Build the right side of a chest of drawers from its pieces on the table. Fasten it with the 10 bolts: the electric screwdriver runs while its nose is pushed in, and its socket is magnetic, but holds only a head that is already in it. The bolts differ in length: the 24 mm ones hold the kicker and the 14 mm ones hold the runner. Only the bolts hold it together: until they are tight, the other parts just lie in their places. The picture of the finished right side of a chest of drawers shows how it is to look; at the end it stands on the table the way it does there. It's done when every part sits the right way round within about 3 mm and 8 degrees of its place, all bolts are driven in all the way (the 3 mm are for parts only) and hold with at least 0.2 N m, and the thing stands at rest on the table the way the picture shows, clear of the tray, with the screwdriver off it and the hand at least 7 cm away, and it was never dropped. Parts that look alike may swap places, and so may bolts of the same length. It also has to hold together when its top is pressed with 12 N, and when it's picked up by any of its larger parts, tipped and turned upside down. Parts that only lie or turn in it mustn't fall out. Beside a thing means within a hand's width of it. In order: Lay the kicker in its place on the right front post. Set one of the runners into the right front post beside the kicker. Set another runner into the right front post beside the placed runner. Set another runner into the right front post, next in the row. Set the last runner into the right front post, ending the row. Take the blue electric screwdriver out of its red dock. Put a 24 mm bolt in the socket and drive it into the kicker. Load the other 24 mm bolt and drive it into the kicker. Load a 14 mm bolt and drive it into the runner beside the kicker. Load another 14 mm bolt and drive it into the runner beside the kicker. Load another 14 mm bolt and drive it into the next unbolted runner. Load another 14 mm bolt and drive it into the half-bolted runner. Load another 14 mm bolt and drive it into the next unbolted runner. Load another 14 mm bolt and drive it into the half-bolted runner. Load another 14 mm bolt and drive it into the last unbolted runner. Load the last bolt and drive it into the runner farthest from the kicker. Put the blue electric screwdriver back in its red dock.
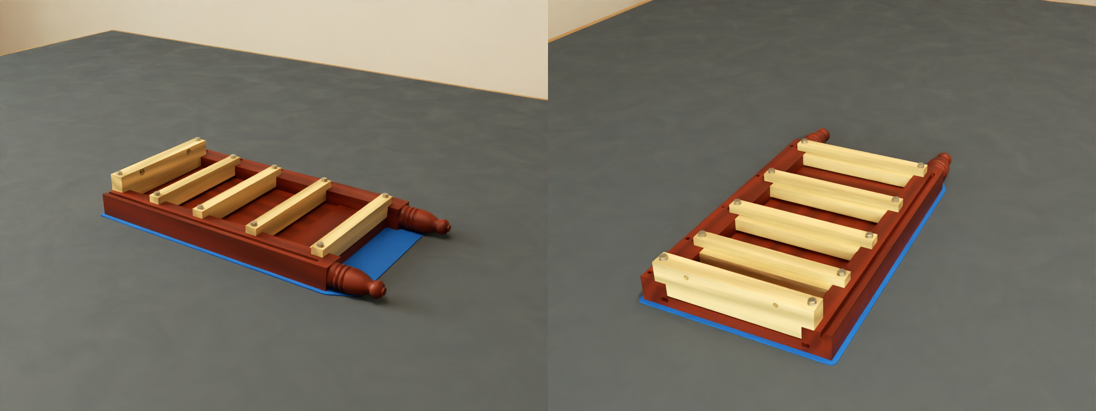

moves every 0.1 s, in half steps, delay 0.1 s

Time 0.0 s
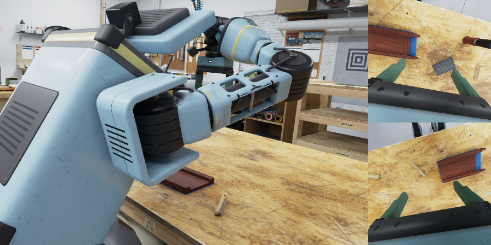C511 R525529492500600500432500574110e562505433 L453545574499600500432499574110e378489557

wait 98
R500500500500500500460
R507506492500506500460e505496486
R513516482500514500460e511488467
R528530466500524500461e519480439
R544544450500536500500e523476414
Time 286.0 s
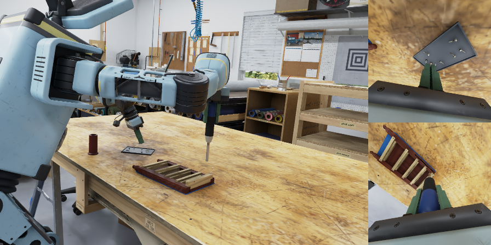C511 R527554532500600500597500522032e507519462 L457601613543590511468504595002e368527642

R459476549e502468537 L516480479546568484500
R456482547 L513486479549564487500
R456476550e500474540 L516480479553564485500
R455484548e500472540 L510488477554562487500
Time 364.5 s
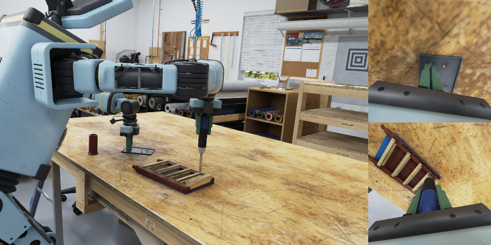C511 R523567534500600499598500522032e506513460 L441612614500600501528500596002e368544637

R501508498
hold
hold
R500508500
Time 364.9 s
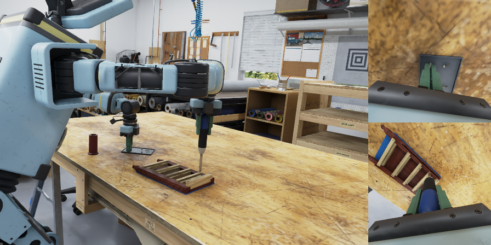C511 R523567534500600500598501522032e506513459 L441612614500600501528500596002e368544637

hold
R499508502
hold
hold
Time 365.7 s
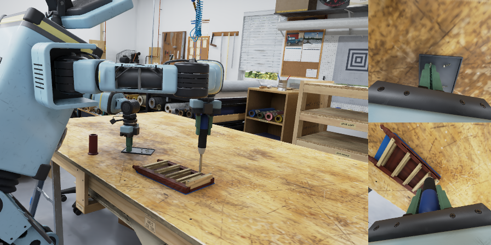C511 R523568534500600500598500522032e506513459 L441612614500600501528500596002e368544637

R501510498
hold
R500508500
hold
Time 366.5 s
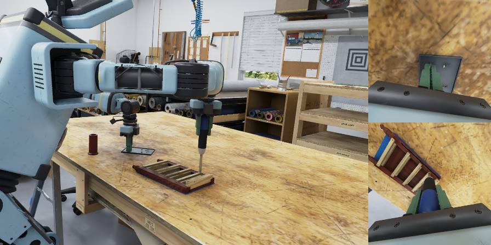C511 R523568534500600499598500522032e506513459 L441612614500600501528500596002e368544637

hold
R500508500
hold
Re496604507
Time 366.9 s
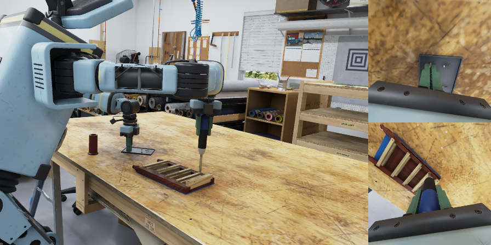C511 R523568534500600499598500522032e506513460 L441612614500600501528500596002e368544637

hold
hold
hold
hold
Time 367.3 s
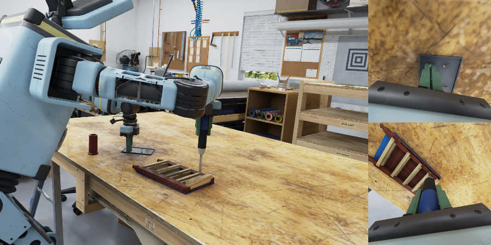C511 R523568535500600499597500522032e506526461 L441612614500600501528500596002e368544637

hold
hold
hold
L500494500
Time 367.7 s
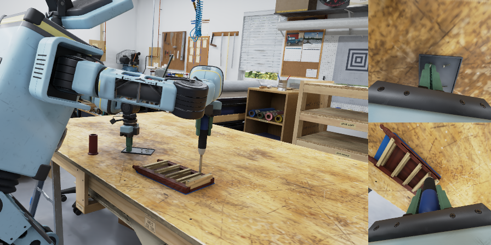C511 R523568534500600499598500522032e506526461 L441612614500600501528500596002e368544637

R500502500 L500486500
R498498499 L504476498501508496500
R498492499 L509468492504518490500
R498484499 L518468486509534481500
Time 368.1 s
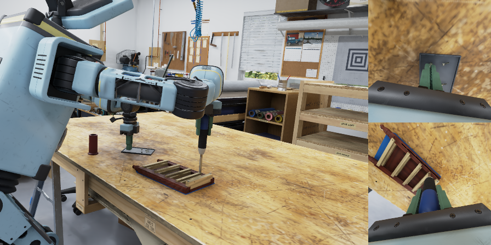C511 R523568534500600500598500522032e506526460 L441609614502600501533498595002e367542638

R500474500 L524474481512552474500
R495466506 L526478480518562468500
R487466515 L527478478523564467500e481486510
R476466527 L528478477528564468500
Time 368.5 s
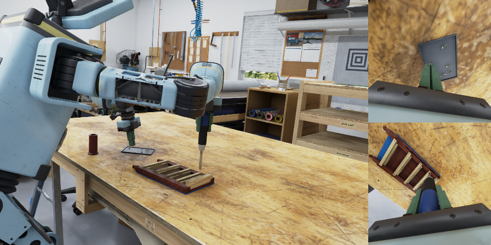C511 R522562535500600499598501522032e506523462 L446603610525597507565478573002e364540640

R467468538e503476532 L530478478532562470500
R459468547 L527478478538560469500
R456466550e503472545 L527476478541558469500
R455468551e500464545 L527478478544556472500
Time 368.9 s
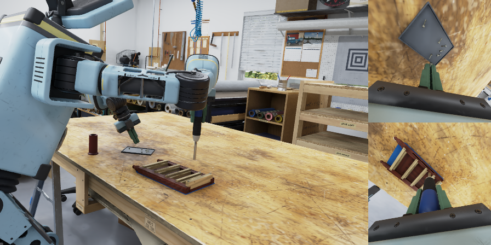C511 R515555544500600499597501522032e507518471 L453597604551585513580447527002e362539641

R457466552e497460548 L527476478549552474500
R455464554e495458549 L527472476554548472500
R452470554 L525476474555546474500
R452464554e489470555 L527472476559542475500
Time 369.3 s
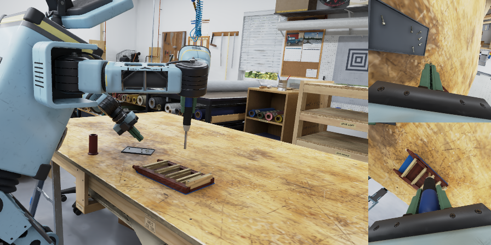C511 R505549556500600499598501522032e506510483 L459592599573566517568432473002e364538641

R455464554e486460552 L525474477564536476500
R455466554e482458554 L524472476565532477500
R454468555 L524470476566530476500
R455466554 L525468477568524477500
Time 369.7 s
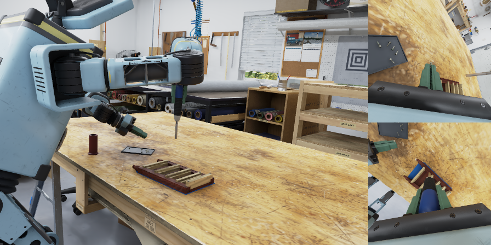C511 R495541568500600499598501522032e503502495 L464585594589541521542447427002e370538638

R456470550e475474553 L523474477571520477500e543500482
R459468549e472460547 L524472479567516479500
R459470549 L526472483556510482500
R460476545 L531476492537504488500
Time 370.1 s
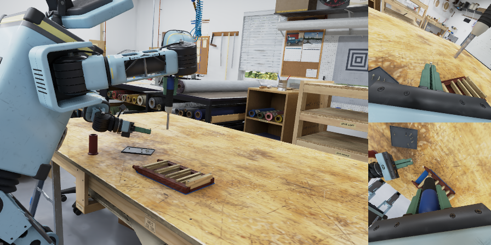C511 R486535580500600499598501522032e496496507 L470579589597514522524486404002e379538634

R466484539 L536482502519502493500
R478490526 L531488504507500498500
R488496514 L521492503
R495500503 L511496502
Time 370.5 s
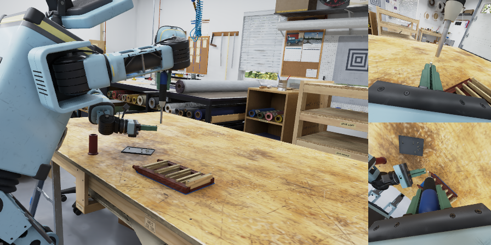C511 R479532587500600499598501522032e493494514 L476576589597506522522498403002e383537632

L504498501
R500498500
hold
hold
hold
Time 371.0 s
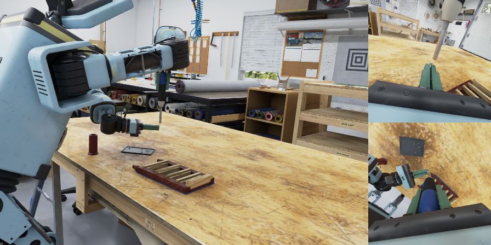C511 R479532587500600499598501522032e492494514 L477575589597507522522498403002e383537632

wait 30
R496500502
R493502505
R492504506
R492504506
R495502503
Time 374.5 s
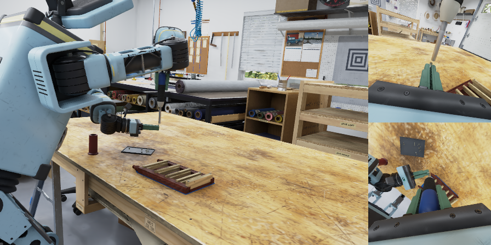C511 R478533588500600499598501522032e492495515 L477575589597507522522498403002e383537632

L500498500
hold
hold
hold
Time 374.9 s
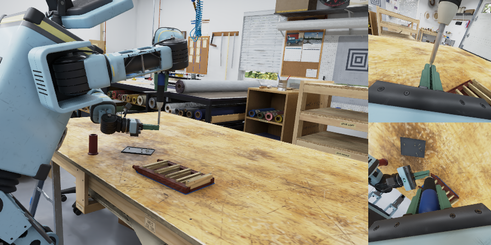C511 R477534589500600499598501522032e492495515 L477575589597507522522498403002e383536632

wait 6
R500500500
R500502500
R498506499
R498508499
R498508499
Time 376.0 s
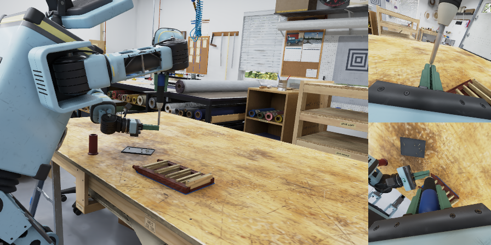C511 R477534588500600500598500522032e492496515 L477576589597507522522498403002e383537632

R498510499 L500496500501500498500
R500512500
R500510500
R500508500
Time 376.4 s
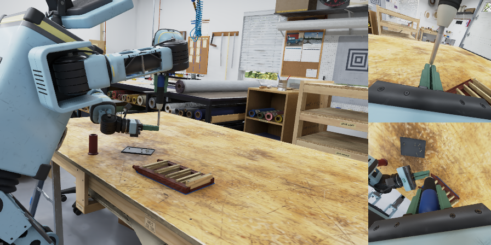C511 R477536589499600499598501522032e492496515 L477576589597507522522498403002e383537632

hold
hold
hold
R501500498
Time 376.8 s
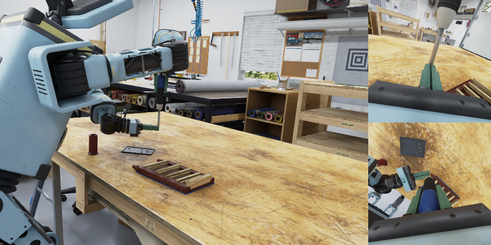C511 R477536589500600499598501522032e492496515 L477576589597507522522498403001e383536632

R501494498
hold
hold
hold
hold
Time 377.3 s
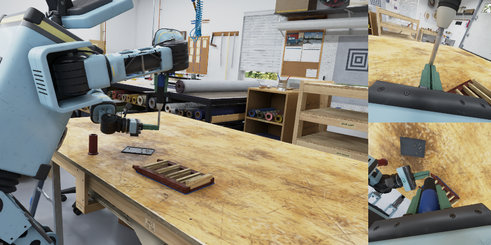C511 R477535588499600499598501522032e492496515 L477575589597507522522498403001e383536632

L500500500
hold
L500500500500500500514
L500500500500500500512
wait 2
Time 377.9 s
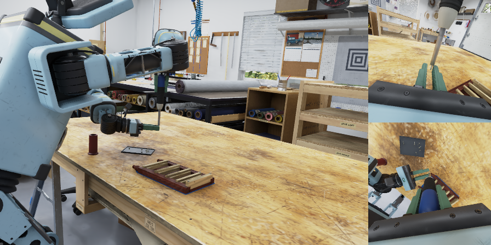C511 R477535588500600499598501522032e492496515 L478575589597507522522498403013e383536632

hold
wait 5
R498496499
R498492499
R500490500
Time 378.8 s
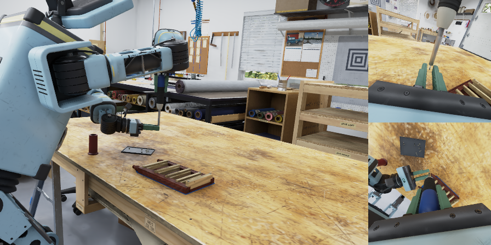C511 R477535588500600499598501522032e492496515 L478575589597507522522498403013e383537632

R500486500
R500482500
R499480502
R499480502
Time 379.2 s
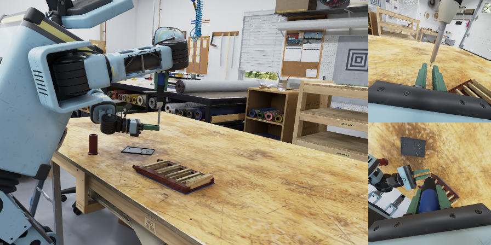C511 R477532588499600499598501522032e492494515 L478575589597507522522498403013e383537632

R500482500
R500486497
hold
R500496500
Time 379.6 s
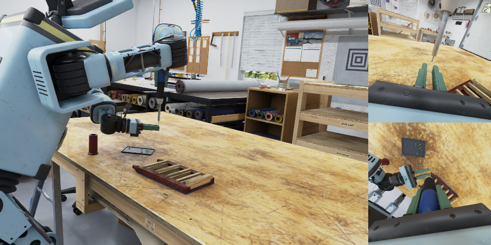C511 R477529588500600499598501522032e491493515 L478575589597507522522498403013e383537632

hold
hold
hold
hold
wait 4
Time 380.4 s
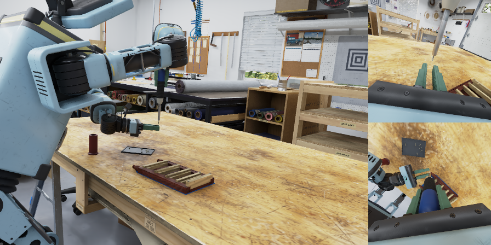C511 R477529588500600499598501522032e491493515 L478575589597507522522498403013e383536632

hold
hold
hold
hold
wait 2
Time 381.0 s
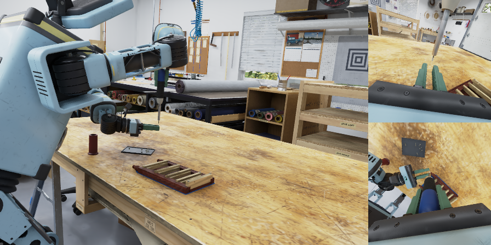C511 R477529588500600499598501522032e491493515 L478575589597507522522498403013e383537632

hold
hold
hold
hold
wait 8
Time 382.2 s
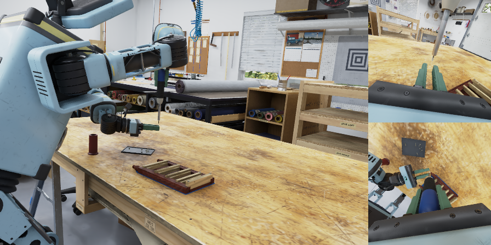C511 R477529588500600499598501522032e491493515 L478575589597507522522498403013e383537632

hold
hold
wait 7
L496500499
R502500494 L487498497
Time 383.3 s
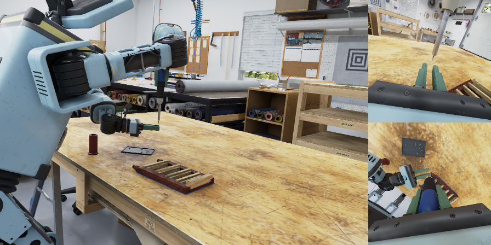C511 R477529588500600499598501522032e491493515 L477575589597507522522498403013e383537632

R506504484e512496481 L477498496497500500496
R511510470 L467502495486500501500
R513512458 L466506499469496502500
R517520448 L475514507445492505506e467518519
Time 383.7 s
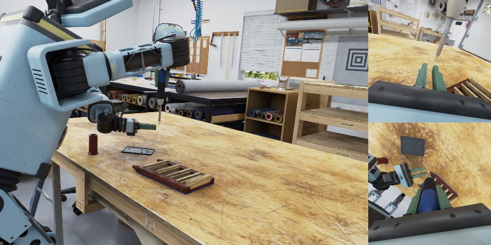C511 R479531584500600500597500522032e495494509 L472576588597509522523490403013e378538634

R519518442 L488512516428488506500
R522520439e529510440 L493514520421484508500
R522516442 L494512522418480508500
R519520442 L493518520418476508500
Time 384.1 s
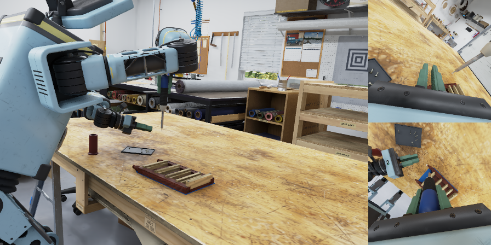C511 R483536571500600500598500522032e501497496 L469579592594527522534443425009e370541637

R519522439 L491518522418470508500e471516506
R519520439 L491516522421466508500
R519520442 L493514520424464511500
R520520443 L493516520427460510500
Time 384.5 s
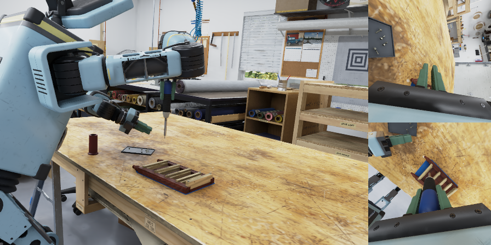C511 R487541557500600500598500522032e505501482 L467583597586547520551416481009e364545638

R522520442 L493516520427456510500
R520522441 L491516522430452510500e495514496
R520522441 L491514522434448511500
R520520441 L490516520436446513500
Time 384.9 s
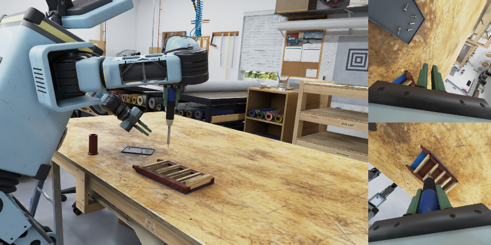C511 R492546544500600500598500522032e507505468 L466586602574564517552427545009e362549637

R517518441e496508435 L490516520437442514500
R519520442 L491516522441438515500
R522520442 L491514522447436515500
R520524441 L488518519449434516500
